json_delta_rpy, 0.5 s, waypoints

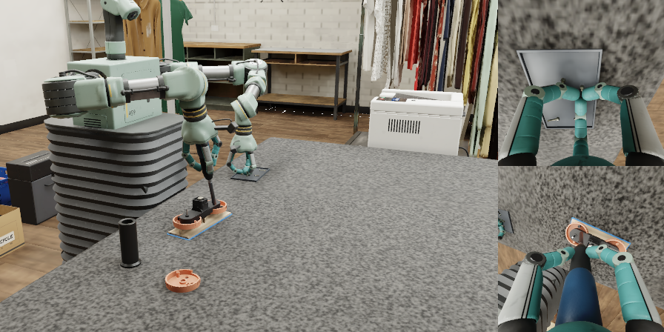R 501 -262 169, 1 32 -95, -31 -90 -30, 22, tips 0 -19 145, 16 8 146, -16 12 145. L 408 177 2, 0 0 -100, -84 -53 0, 5, tips 0 10 132, 9 -6 132, -9 -6 132. Base. Camera 1107 -1359 555, -39 87 -30, 92 40 0

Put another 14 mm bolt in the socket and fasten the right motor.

{"right": {"position": {"x": 0.1, "y": 0.0, "z": 0.7}, "rotation": {"roll": -0.1, "pitch": 0.0, "yaw": 0.0}, "grip": 0.05, "thumb": {"thumb_x": 0.0, "thumb_y": 23.9, "thumb_z": -13.7}, "index": {"index_x": -30.2, "index_y": -15.5, "index_z": -21.9}, "middle": {"middle_x": 28.4, "middle_y": -19.8, "middle_z": -20.9}}, "left": {"position": {"x": -0.3, "y": 0.3, "z": 0.0}, "rotation": {"roll": 0.1, "pitch": 0.0, "yaw": 0.0}, "grip": 0.00, "thumb": {"thumb_x": 0.0, "thumb_y": -4.6, "thumb_z": 0.6}, "index": {"index_x": -4.5, "index_y": 2.8, "index_z": 0.5}, "middle": {"middle_x": 4.6, "middle_y": 3.2, "middle_z": 0.7}}, "base": {"forward": 0.0, "left": 0.2, "turn_left": 0.0}}
